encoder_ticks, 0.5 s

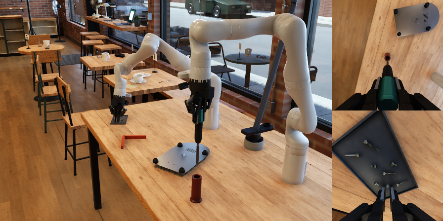R joints -18 57 42 84 -61 61 -64, 547 -646 790, 23 15 -96, -56 83 0, 9. L joints -8 23 -24 69 9 90 58, 523 271 1123, -1 0 -100, -96 -30 1, 27. Camera 1146 1254 1576, -42 -84 -35, -90 44 0
1838,2700,2527,3008,1356,2743,1320,9,1958,2314,1769,2833,2155,3069,2707,27

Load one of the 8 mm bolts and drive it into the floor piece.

1837,2702,2526,3009,1355,2741,1322,0,1958,2313,1769,2833,2155,3070,2706,17
